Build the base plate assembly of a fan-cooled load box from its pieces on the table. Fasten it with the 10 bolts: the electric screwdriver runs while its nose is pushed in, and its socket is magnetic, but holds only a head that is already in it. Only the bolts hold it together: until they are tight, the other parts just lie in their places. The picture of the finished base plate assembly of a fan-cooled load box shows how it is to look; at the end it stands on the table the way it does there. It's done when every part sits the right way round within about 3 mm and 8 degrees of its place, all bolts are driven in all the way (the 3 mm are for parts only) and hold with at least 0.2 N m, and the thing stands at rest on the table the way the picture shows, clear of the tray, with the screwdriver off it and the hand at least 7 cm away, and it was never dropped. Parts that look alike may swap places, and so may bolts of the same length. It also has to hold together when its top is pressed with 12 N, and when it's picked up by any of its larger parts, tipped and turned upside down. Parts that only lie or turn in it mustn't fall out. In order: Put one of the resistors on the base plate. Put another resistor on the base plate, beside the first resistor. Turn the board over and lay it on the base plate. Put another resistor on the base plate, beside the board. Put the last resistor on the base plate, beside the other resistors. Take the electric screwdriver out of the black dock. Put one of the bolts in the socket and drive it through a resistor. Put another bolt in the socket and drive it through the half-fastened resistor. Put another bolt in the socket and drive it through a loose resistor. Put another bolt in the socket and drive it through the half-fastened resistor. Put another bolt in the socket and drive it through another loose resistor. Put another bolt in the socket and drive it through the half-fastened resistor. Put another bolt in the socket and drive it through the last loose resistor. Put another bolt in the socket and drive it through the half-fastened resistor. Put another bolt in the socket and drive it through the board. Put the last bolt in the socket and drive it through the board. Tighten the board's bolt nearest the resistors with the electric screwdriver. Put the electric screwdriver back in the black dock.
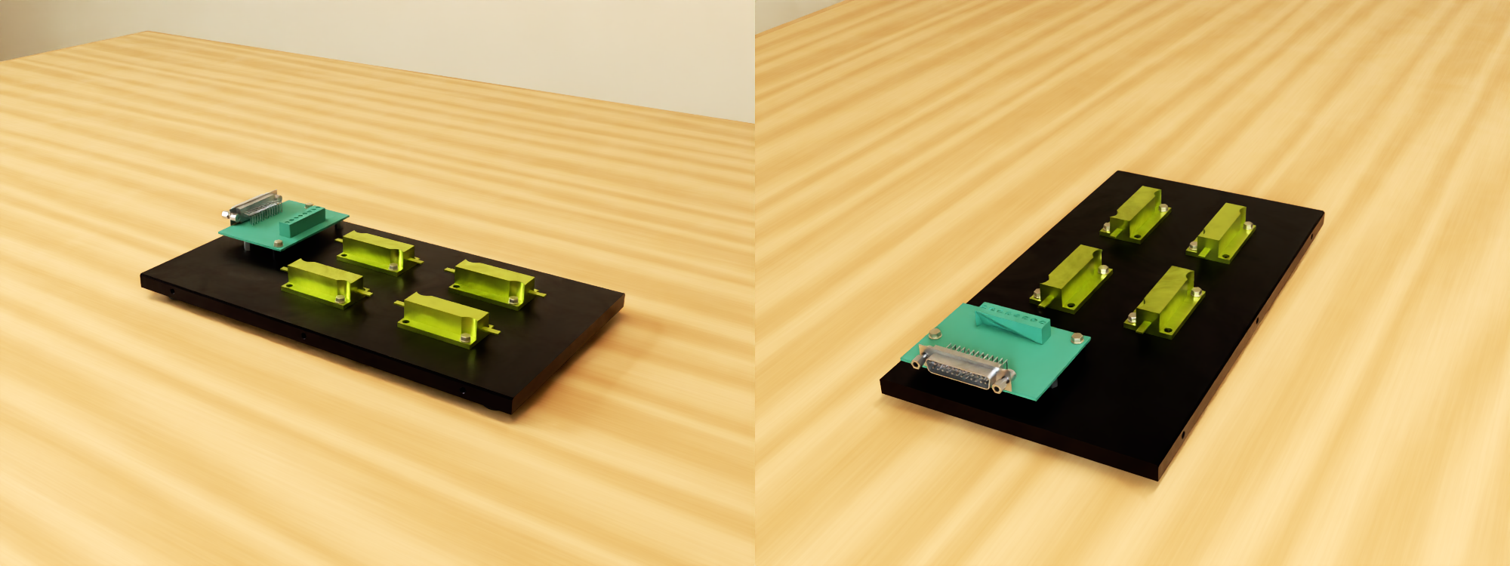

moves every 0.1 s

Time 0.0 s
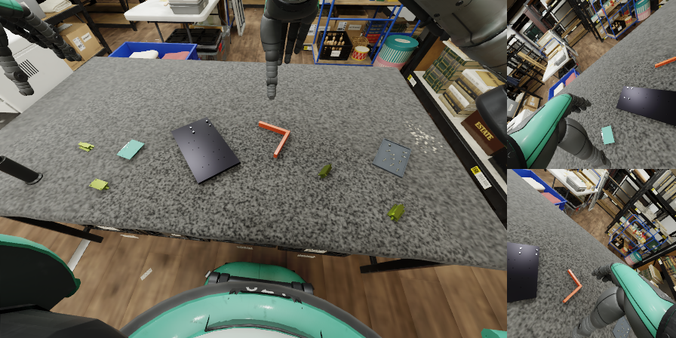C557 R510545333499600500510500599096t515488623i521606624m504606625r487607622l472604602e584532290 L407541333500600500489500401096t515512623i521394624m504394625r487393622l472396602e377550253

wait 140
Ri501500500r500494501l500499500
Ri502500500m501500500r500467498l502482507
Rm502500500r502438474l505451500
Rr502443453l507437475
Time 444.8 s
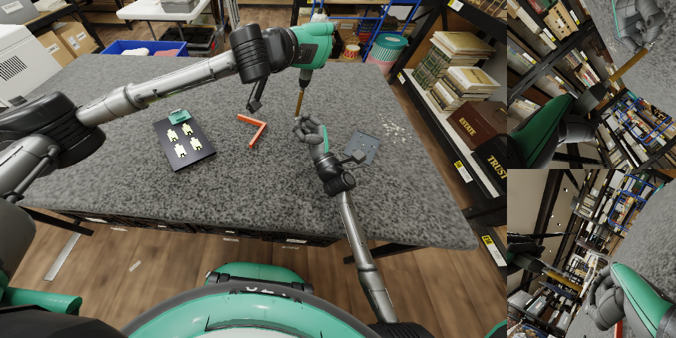C557 R529589348416475548550497587000t518541606i519553607m507545563r490543556l478541551e562604221 L532545363517507598403483518000t534436603i520461566m505462567r491467563l479469561e422549297

Li502493490
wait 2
Lm500493492
Li501492491
hold
Li500492491
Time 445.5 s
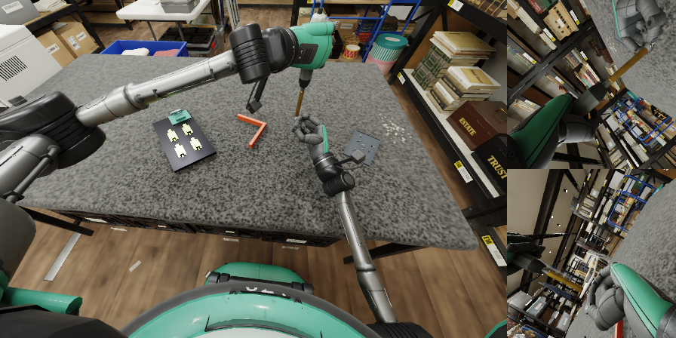C557 R529589348416474548550497587000t518541606i519553607m507545563r490543556l478541551e561604221 L532545363517507598403483518000t535436603i521461566m506462567r491467563l479469561e422549297

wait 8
R500499500
R500496500500502500500
R500494500500504500500
R499494500
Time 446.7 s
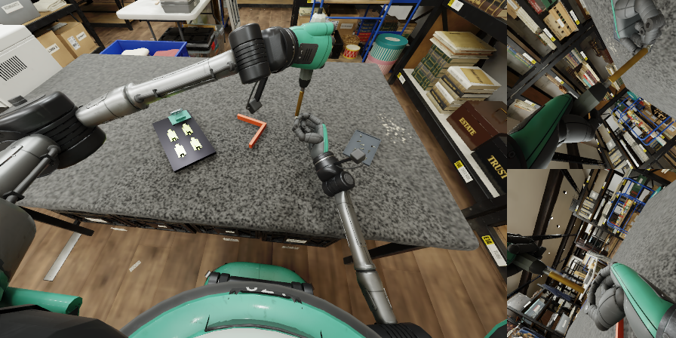C557 R529587348417474550552497585000t518541606i519553607m507545563r490543556l478541551e560604220 L532545363517507598403483518000t535436603i520461566m506462567r491467563l479469561e422549297

R499496500
hold
R500498499
R500498499
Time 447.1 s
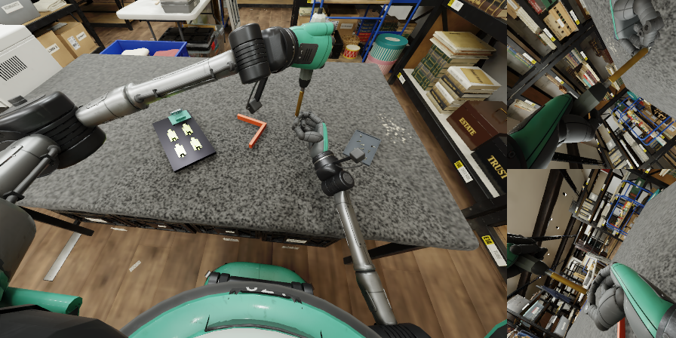C557 R529586348418474550553497585000t518541606i519553607m507545563r490543556l478541551e560604220 L532545363517507598403483518000t535436603i520461566m506462567r491467563l479469561e422549297

hold
hold
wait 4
R500499500
hold
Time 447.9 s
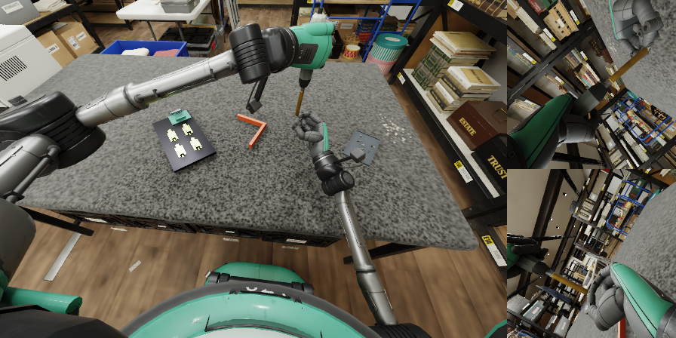C557 R529586348418474550553497585000t518541606i519553607m507545563r490543556l478541551e561604220 L532545363517507598403483518000t535436603i520461566m506462567r491467563l479469561e422549297

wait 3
Lm500494491
hold
hold
R500499500
hold
R500498500500499500500
R500499499500498500500
R500499499500498500500
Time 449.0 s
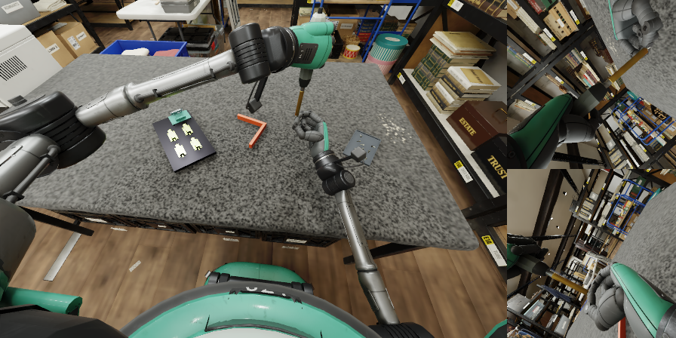C557 R529586348417474549552497586000t518541606i519553607m507545563r490543556l478541551e562604220 L532544363517507598403483518000t535436603i520461566m506462567r491467563l479469561e422549297

R500499499500498500500
R500498499500497500500
R501498499500497500500
R501499500500497500500
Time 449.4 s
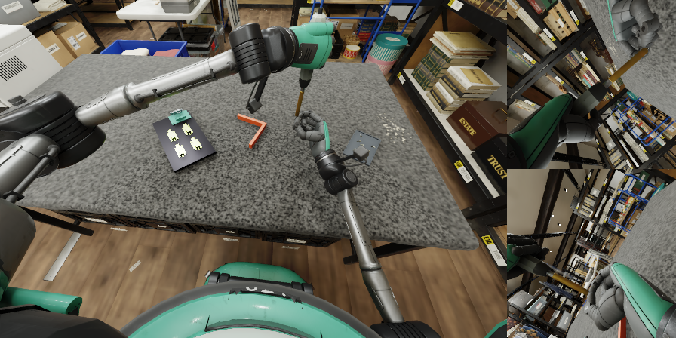C557 R529586348415474547549497587000t518541606i519553607m507545563r490543556l478541551e564604221 L532545363517508598403483518000t535436603i520461566m506462567r491467563l479469561e422549297

R501500501 Lm499493492
R501500501500498500500
R500500501500497500500
R499500500 Lr500493489
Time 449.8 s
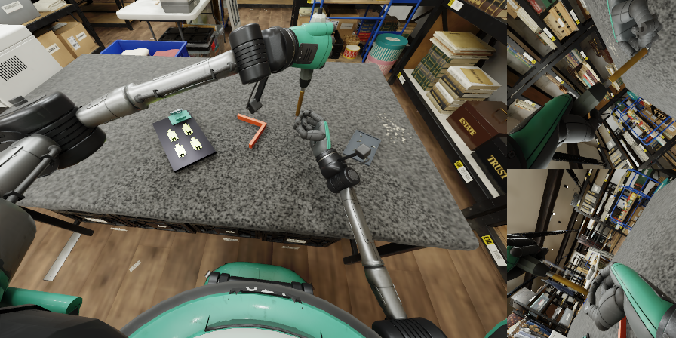C557 R529586348414474544546497589000t518541606i519553607m507545563r490543556l478541551e566603222 L532545363517507598403483518000t535436603i520461566m505462567r491467563l479469561e422549297

R498500500500498500500 L500499499499500501500
R499499499500498500500
R500499499500497500500
R501500499500497500500
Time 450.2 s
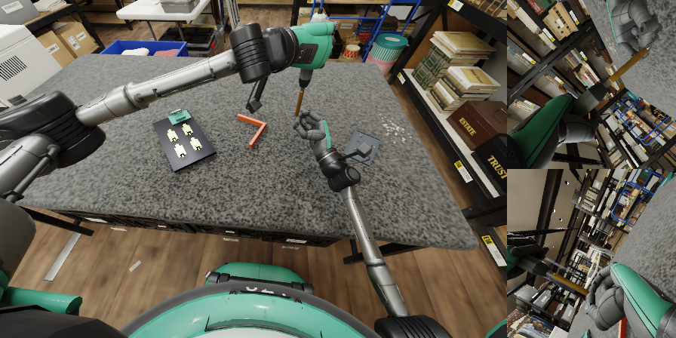C557 R529586348412474541543498590000t518541606i519553607m507545563r490543556l478541551e567603223 L532545363517507598403482518000t535436603i520461566m505462567r491467563l479469561e422549297

R501500499501497500500 L500499500
Lr499493489
Lm500494491
R500501500
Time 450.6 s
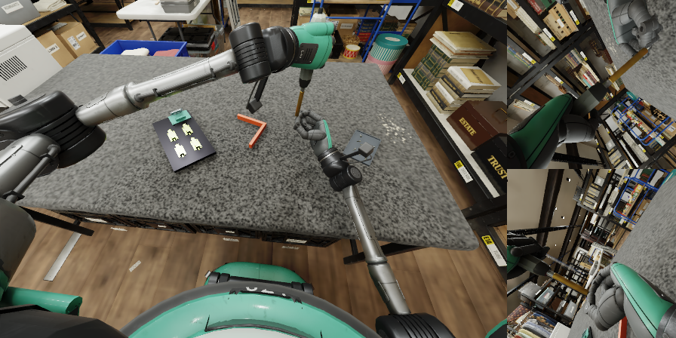C557 R529586348411474538540497591000t519541606i519553607m507545563r490543556l478541551e568603224 L532545363517508598403483518000t535436603i520461566m505462567r491467563l479469561e422549297

R500502499
R500502499t500504498
hold
hold
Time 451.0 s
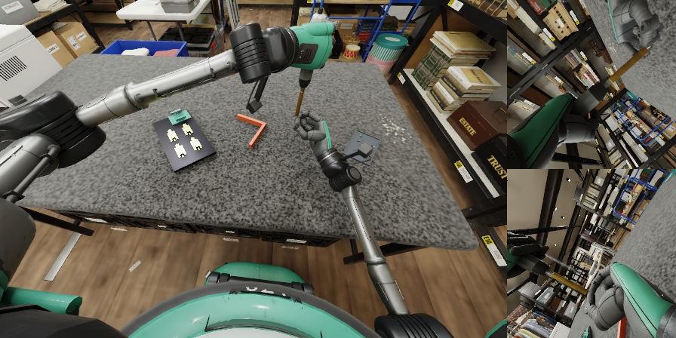C557 R529587348411474538541497591000t519541606i519553608m507545563r490543556l478541551e567603224 L532545363517508598403483518000t535436603i520461566m505462567r491467563l479469561e422549297

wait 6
Lm500493492r499493489
hold
hold
hold
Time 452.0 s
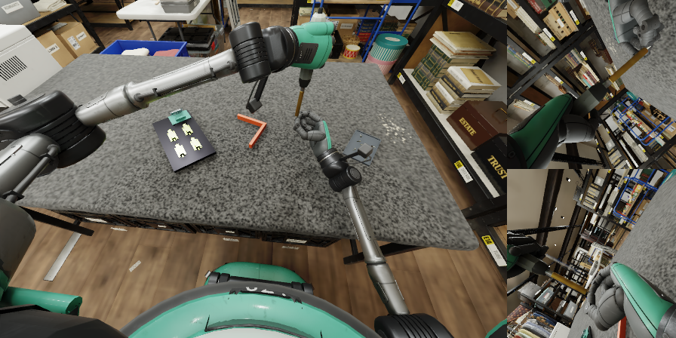C557 R529587348411474538541497591000t518541606i519553608m507545563r490543556l478541551e567603224 L532545363517508598403483518000t535436603i520461566m505462567r491467563l479469561e422549297

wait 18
Lr498493489
Lm500494491
hold
hold
hold
Lr499493489
hold
hold
hold
Lr500492489
hold
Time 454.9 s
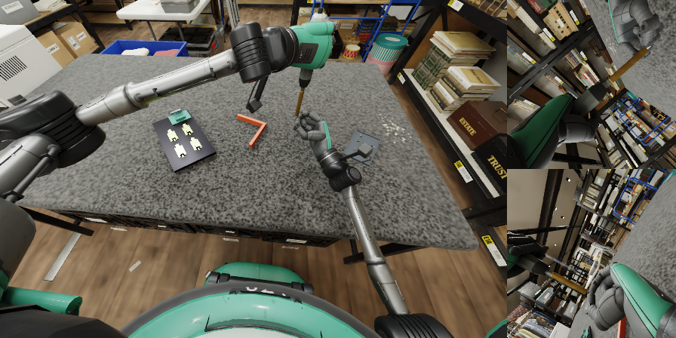C557 R529587348411474538541497591000t518541606i519553608m507545563r490543556l478541551e567603224 L532545363517508598403483518000t535436603i520461566m506462567r491467563l479469561e422549297

hold
hold
hold
hold
hold
Lm500493492
Lr499493489
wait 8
Lr498493489
hold
Lm499493491
hold
hold
hold
Rt499504498 Lr499492489
hold
hold
Lr500493489
